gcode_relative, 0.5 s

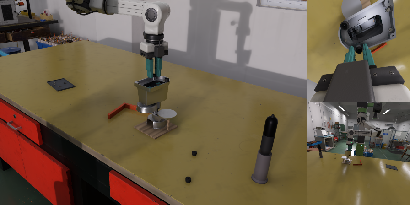R 667 -85 967, 0 0 -100, -96 29 0, 24. Base. Camera -126 -796 1346, 67 60 -43, 67 -74 2

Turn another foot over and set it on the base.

G91 G1 X0.3 Y0.1 Z19.5 A0.0 B0.0 C0.0 S23.8
